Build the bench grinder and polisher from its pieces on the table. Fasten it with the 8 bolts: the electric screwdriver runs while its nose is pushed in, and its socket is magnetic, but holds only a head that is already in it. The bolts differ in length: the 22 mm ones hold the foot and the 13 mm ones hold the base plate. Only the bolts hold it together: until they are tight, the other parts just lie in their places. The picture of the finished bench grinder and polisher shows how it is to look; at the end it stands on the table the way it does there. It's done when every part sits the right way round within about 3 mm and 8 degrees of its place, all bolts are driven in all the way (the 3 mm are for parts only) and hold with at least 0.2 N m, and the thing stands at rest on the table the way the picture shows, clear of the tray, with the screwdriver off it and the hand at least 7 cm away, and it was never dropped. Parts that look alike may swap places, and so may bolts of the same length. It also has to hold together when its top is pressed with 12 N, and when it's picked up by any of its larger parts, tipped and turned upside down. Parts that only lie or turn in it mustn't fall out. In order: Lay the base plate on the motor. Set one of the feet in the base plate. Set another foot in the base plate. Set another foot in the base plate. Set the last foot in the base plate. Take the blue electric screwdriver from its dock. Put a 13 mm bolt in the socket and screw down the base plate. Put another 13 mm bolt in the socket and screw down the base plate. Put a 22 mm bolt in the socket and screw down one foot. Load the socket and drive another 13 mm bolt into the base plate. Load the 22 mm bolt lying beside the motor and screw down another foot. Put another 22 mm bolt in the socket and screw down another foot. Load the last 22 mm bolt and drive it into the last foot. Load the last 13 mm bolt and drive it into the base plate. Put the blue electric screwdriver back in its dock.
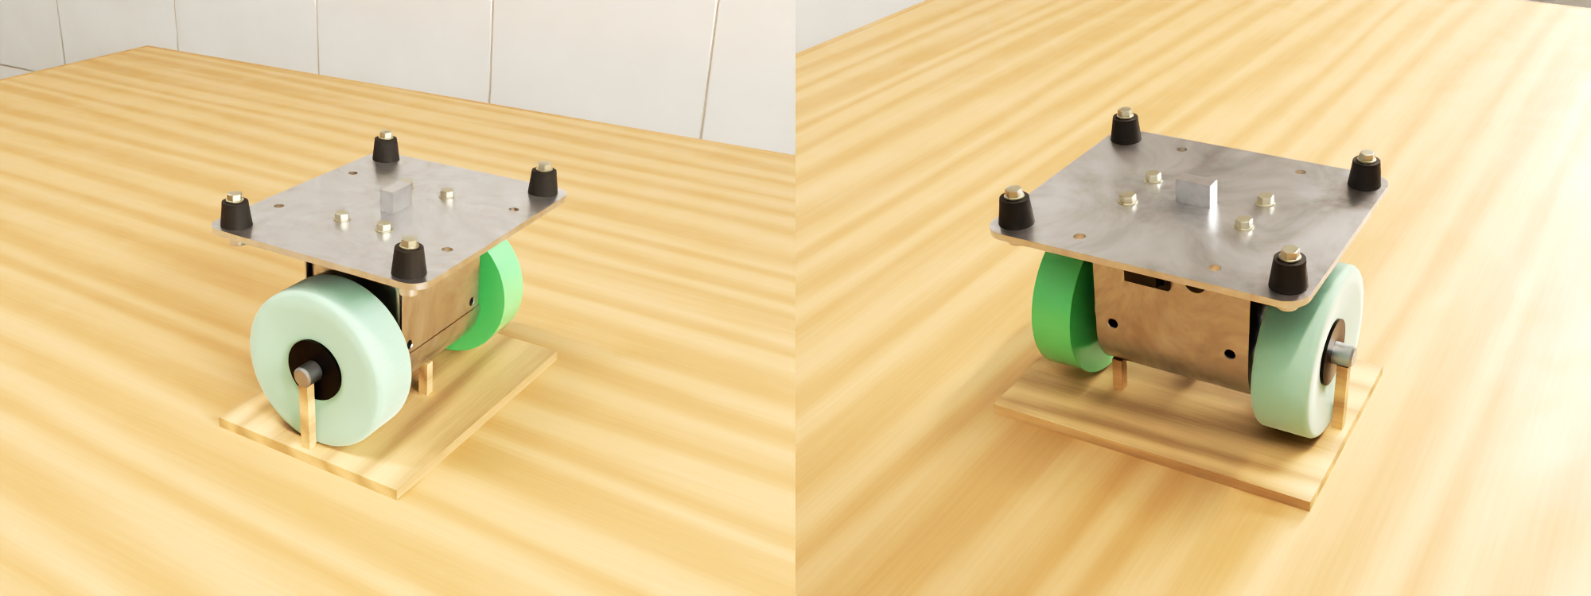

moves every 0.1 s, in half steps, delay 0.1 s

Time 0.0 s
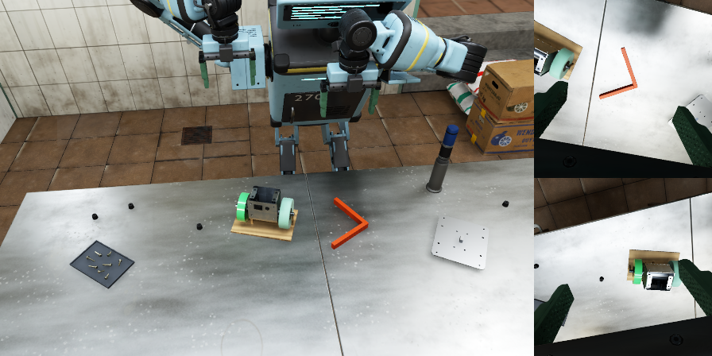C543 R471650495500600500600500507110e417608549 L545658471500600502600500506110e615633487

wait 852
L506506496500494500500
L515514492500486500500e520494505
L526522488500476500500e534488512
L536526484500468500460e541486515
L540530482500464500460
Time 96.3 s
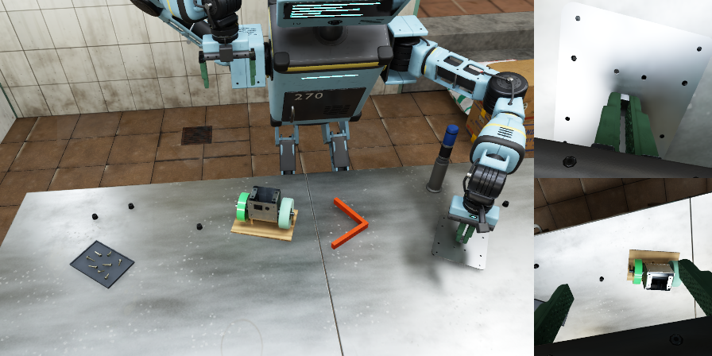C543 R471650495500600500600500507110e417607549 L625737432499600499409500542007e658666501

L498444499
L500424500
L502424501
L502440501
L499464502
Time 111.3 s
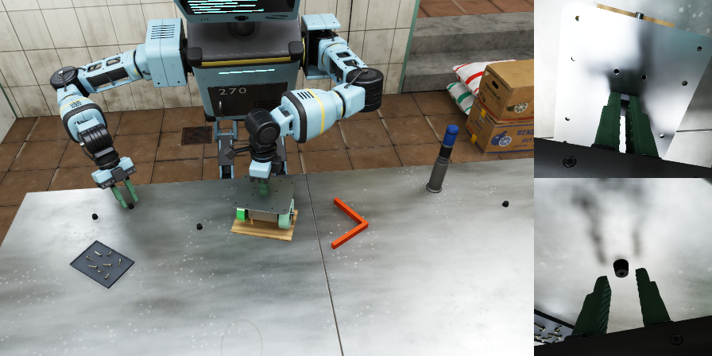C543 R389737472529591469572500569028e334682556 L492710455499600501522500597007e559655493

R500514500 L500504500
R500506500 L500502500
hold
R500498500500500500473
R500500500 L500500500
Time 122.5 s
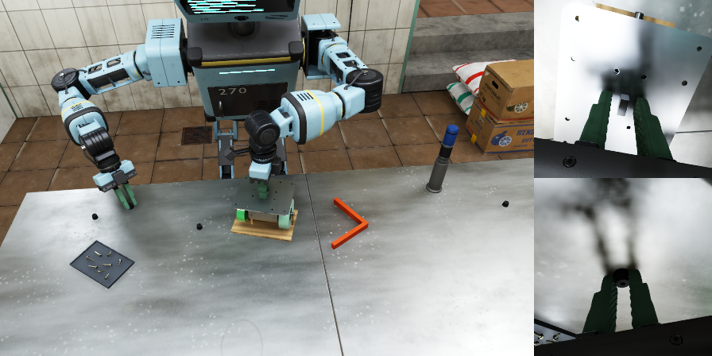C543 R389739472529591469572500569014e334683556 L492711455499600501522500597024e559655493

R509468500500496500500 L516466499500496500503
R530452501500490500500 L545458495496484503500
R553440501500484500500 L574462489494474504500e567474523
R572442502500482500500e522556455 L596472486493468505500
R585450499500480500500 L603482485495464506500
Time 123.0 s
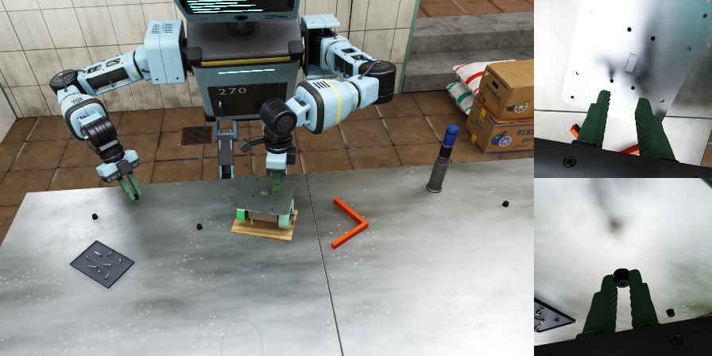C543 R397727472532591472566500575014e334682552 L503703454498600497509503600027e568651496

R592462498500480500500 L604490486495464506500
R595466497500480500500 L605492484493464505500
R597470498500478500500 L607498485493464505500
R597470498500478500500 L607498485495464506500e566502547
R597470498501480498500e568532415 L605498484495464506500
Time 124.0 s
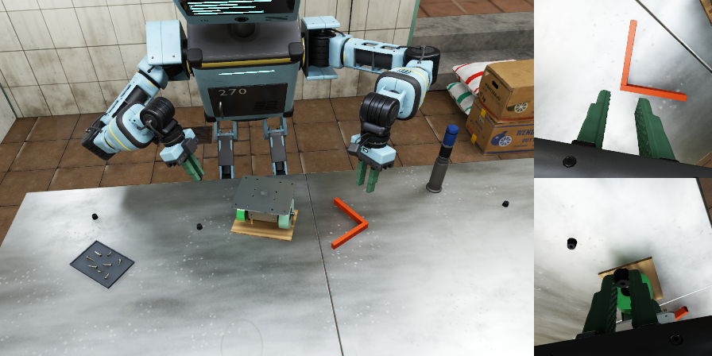C543 R450709472540591487531500595014e370703506 L563700446493598481442512580027e606653523

R598476499499480497500 L608508497493464505500
R596478499500480500500 L607510503493464505500
R593490500500480500500 L607514507493464505500
R583504498498484499500 L608518512493464505500
R556518498499490497500 L605522517494464504500e527508551
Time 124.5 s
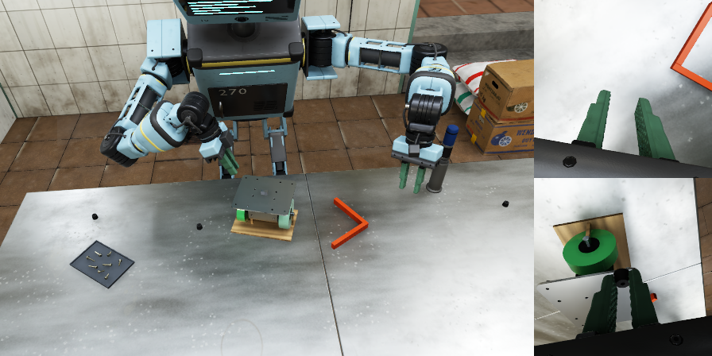C543 R475706472542590494513500599014e390698493 L592703447496596473418512555027e615658536

R529524500501494498500 L601524520494464504500
R511520501 L601526522493464505500
L600530524493466505500
R500500500 L601528524491466505500
L601528526493464505500
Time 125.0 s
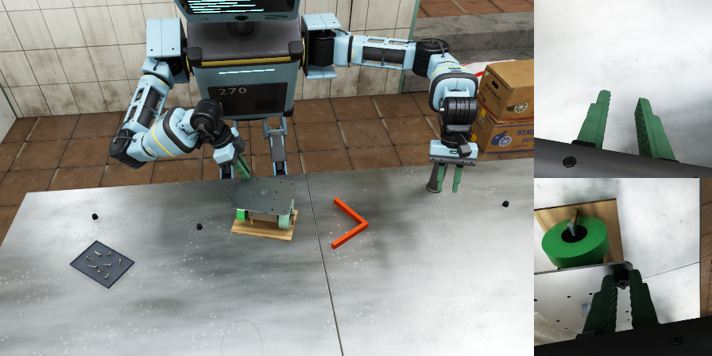C543 R480709472543590496511500599014e393700494 L617709452501594467405510528027e619660546

L601530526493464505500
L601530526494464504500
L602532527494464504500
L602532527493464505500
L601534524493464505500
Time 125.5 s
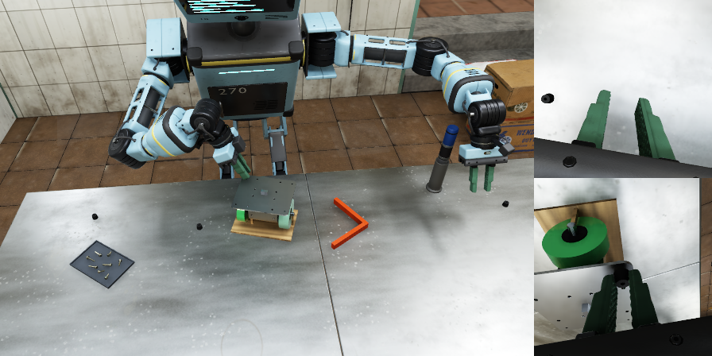C543 R479709472543590495511500599014e393700494 L644718459508593463400506494027e622664554

L600538524493464505500
L592548522494466504500
L577554519494468504500
L551550514495476502500e496508485
L527540509497486501500
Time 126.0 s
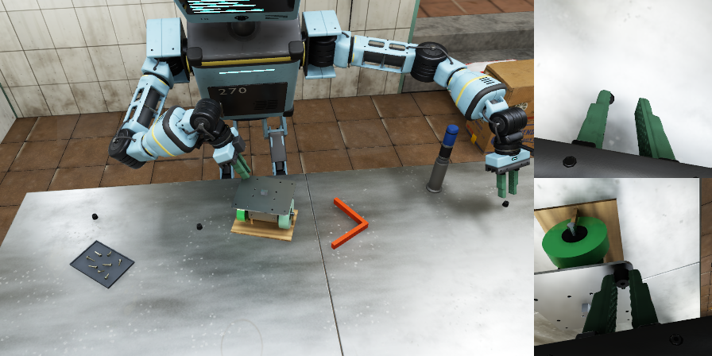C543 R479709472543590495511500599014e392700494 L668730465516591461407500463027e621667553

L510520503498494499500
L504508502
L500502500
hold
hold
hold
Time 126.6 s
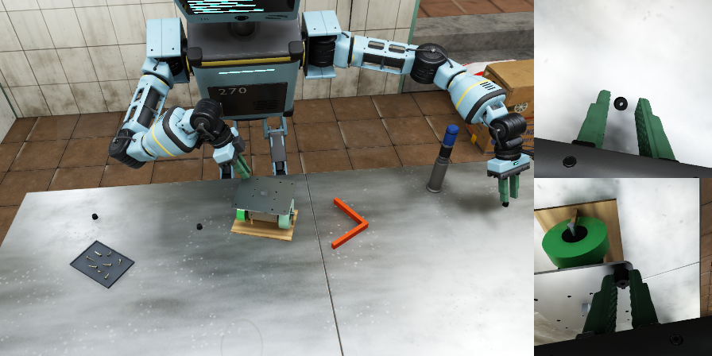C543 R479709472543590495511500599014e393700493 L671734466518590461409500459027e621668551

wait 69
L500502500
R500502500 L500512500
L500522500
R498504499 L501524498
L501520498
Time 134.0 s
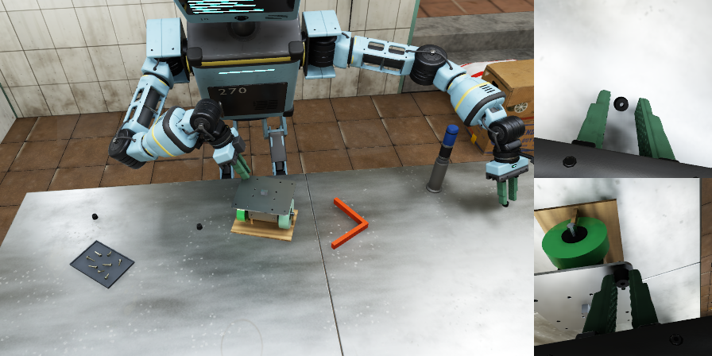C543 R479710472543590495511500599014e392700494 L671737466518590461409500459027e620669550

L500512500
hold
hold
L500500500500500500473
hold
hold
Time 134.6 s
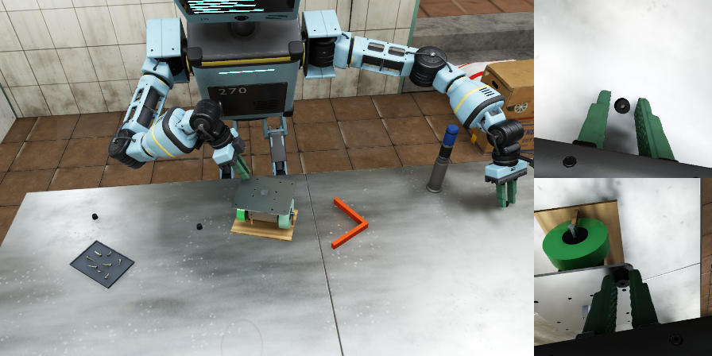C543 R479710472543590495511500599014e392700494 L671739466518590461409500459015e620670550

hold
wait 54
R500500500499500502514
R500500500499500502513
hold
hold
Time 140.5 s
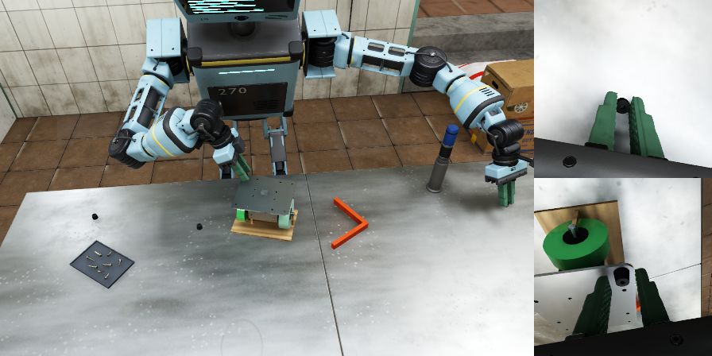C543 R479710472542590495511500599028e392700494 L671739466518590461409500459014e620670550

R498494499 L500492500
R492478498 L500472500
R472470498500498500500 L500448500
R442472496500494500500 L499422502
R416484495500494500500 L494406499
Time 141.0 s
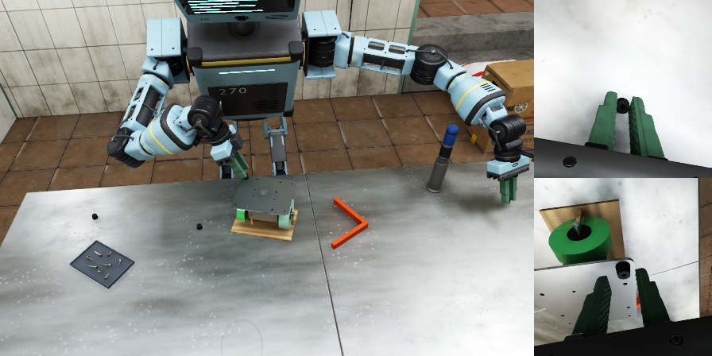C543 R477706472542590495510500599027e391698493 L671733466518590461409500459014e621668551

R405498494500492500500 L485396495
R401512494500492500500 L468400487
R399520493500492500500 L450412480
R399522493500492500500 L432430472500500500500
R401520493502490501500 L416448466
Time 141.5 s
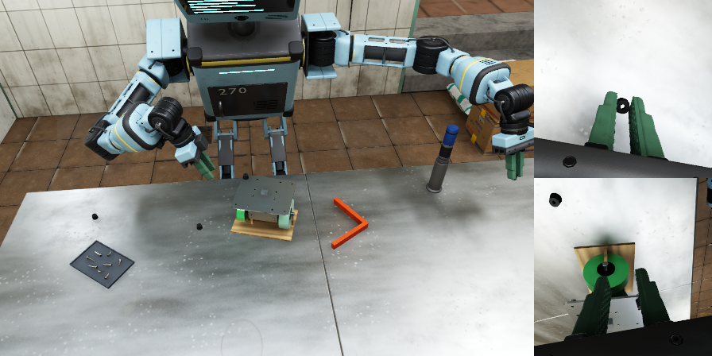C543 R452706470543590498503501600027e371697503 L664708463517590461409500460014e622662555

R401520493502490501500 L407468462
R401520493500492500500 L404484460e494488484
R402522495499492502500 L402494459
R402522495499492502500 L401496461
R402524495502492501500 L400500463499500502500
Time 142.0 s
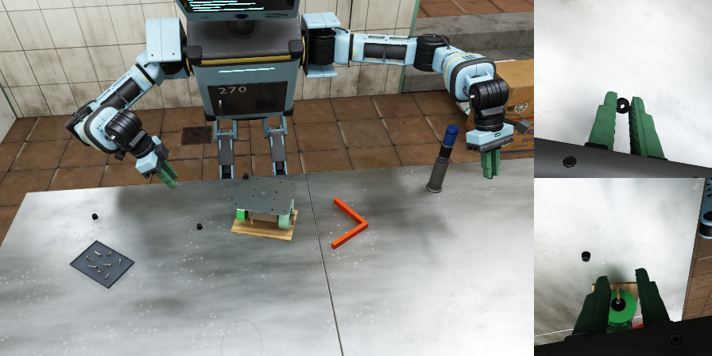C543 R425711468543590502495501600027e354694518 L640699453517590461409500460014e621659551

R401522493502492501500 L401496461e488490465
R401522493500492500500 L400498463
R401522493499492502500 L398496462
R402522495499492502500 L397500466
R403522493499492502500 L398498468e476488453
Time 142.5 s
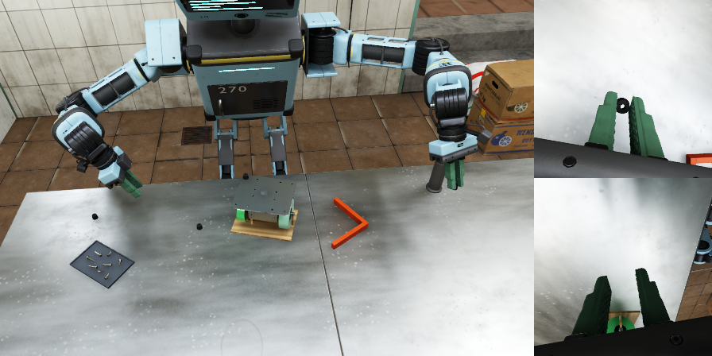C543 R396718466542590506486500599027e343688532 L610699442517591461409500459014e615657538

R403524493500492500500 L397500475
R405530494502492501500 L395498478
R410536494501492503500 L395500483498500499500
R421544493499492502500 L394498485e465488452
R440544496499492502500 L393500491
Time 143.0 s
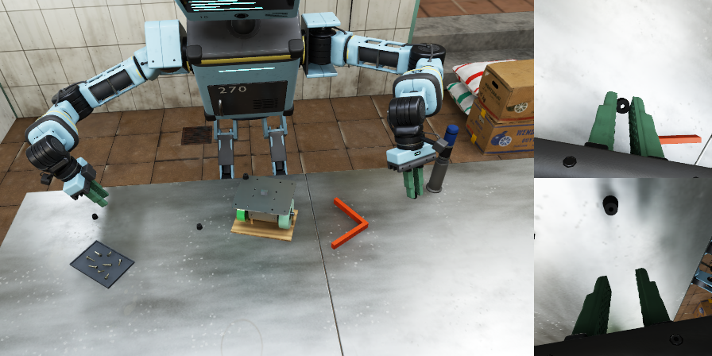C543 R373725464542590509480500598027e341686535 L585699437517590461409500459014e609655528

R463540498 L393500497
R485530499 L395502501e459490456
R496514500500500500500 L394500502
R498504499 L394500504
L393506506
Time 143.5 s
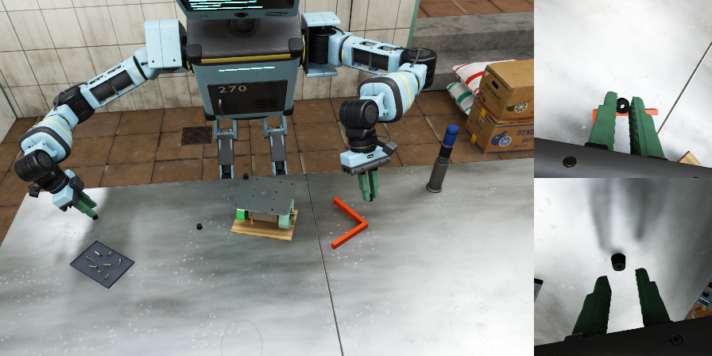C543 R364734464541591510476500597027e341687535 L553699436518590461409500459014e595652512

L394504504e439490455
Re494504499 L394504504
L394506504e430492457
Re492512498 L395516507500500500500
L397508502e424494464
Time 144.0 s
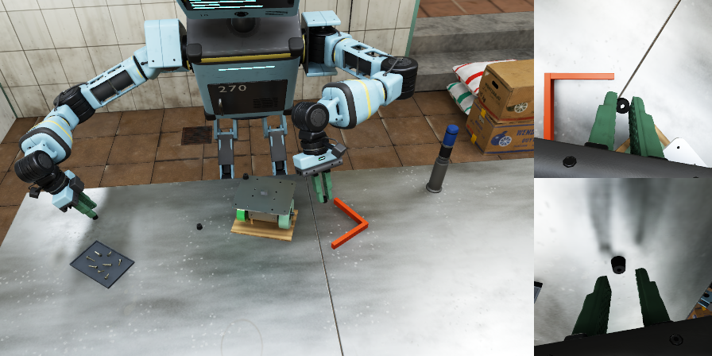C543 R364734463541591510476500597027e341687535 L525700437518590461409501459014e577651500

L407532504
L424528501
L454538502
L481532502
L495516502
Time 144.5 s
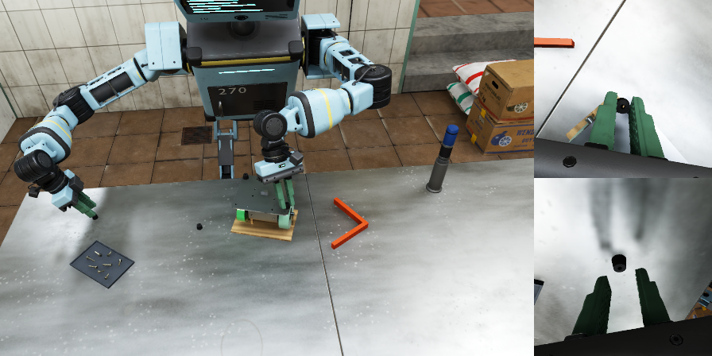C543 R364734463541591510476500597027e341688535 L506708437518590461409501459014e564655495

hold
hold
hold
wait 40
R500504500
R501516498 L501502498
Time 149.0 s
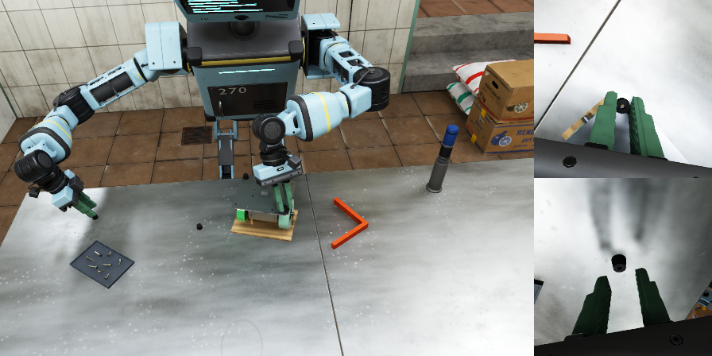C543 R364734463541591510476500597027e341688535 L506709438518590461409501459014e564655495

R501526498 L501504498
R501526498 L500506500
R501518498 L500504500
hold
R502504501
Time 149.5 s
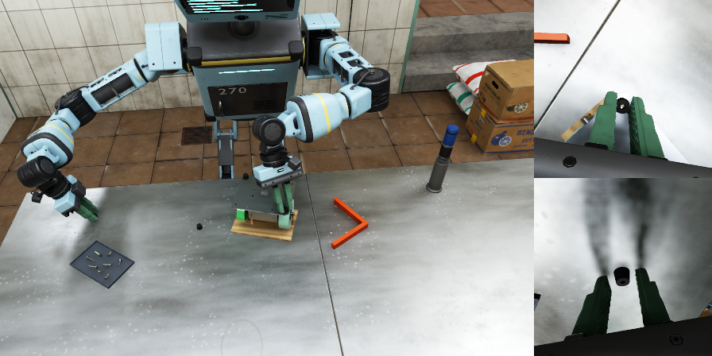C543 R364739463541591510476500597027e342690534 L506710438518590461409501459014e564656495

R500502500500500500473
R500500500
hold
hold
hold
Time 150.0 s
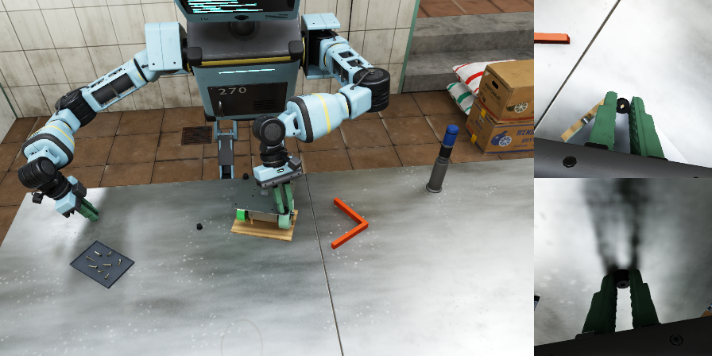C543 R364739463541591510476500597015e342690535 L506710437518590461409501459014e564656495

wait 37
L500500500500500500514
L500500500500500500513
hold
hold
hold
R504488502 L501490498
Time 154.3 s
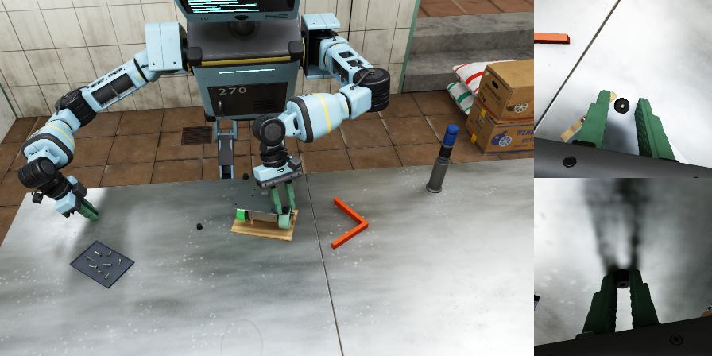C543 R364739463541591510476500597015e342690535 L506710437518590461409501459027e564656495

R507468503 L504476497
R526452510 L513458491
R555444520 L527444482
R578448527 L538436472
R592458531 L547434463
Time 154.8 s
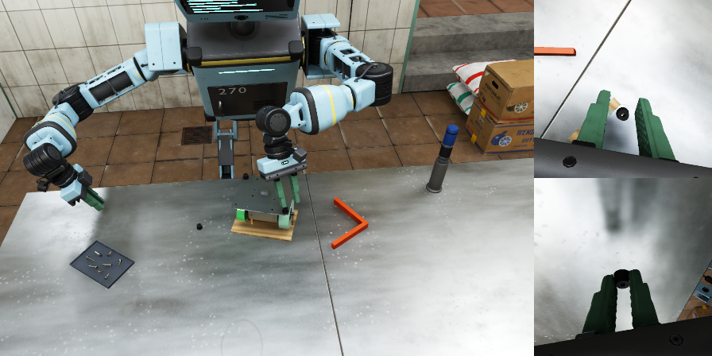C543 R373729466541591510476500597015e340687536 L509700435518590461409500459027e566652495

R599468534 L553438459
R601476535e498498499 L557444456
R603480536 L557450456
R603478534 L553454459
R602480533 L540462468498500499500
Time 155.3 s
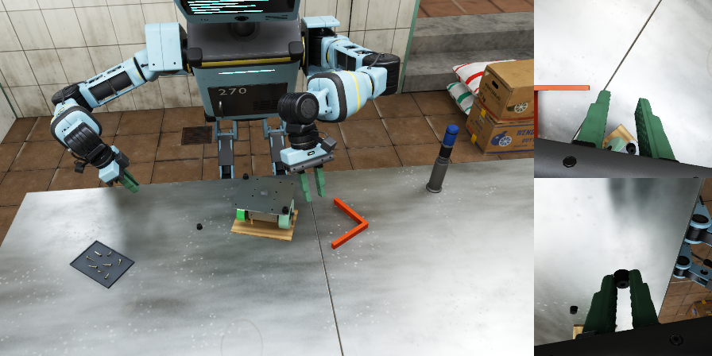C543 R399721476541591510476500597015e340687537 L524685423518590461409500459027e570646498

R602480533 L529476476
R603482534 L516488485
R603482534 L507494495
R603480536
R601480535
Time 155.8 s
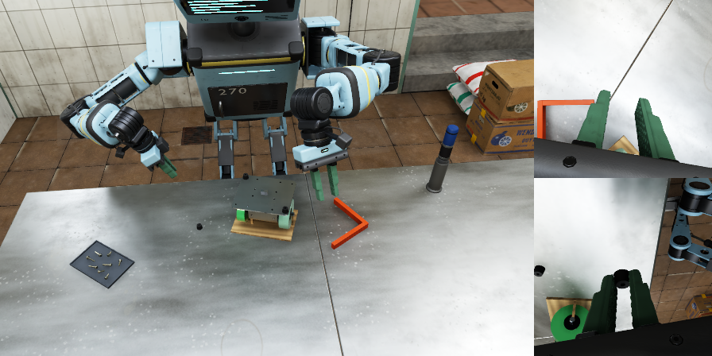C543 R426716485541591510476500597015e347694526 L529680419518590460409500459027e570644498

R602480533
R603480530
R607480523499500497500
R607480514
R608480501e595496428
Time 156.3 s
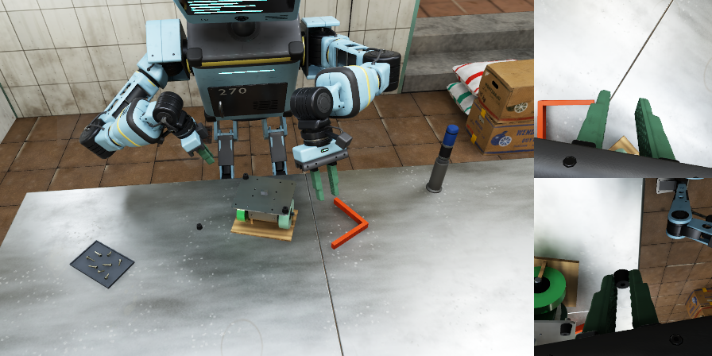C543 R454711493541591510476500597015e366701509 L529680419518590460409500459027e570644499

R608480488e587470429 Le501494503
R603482474
R598482463
R593484449
R591484440
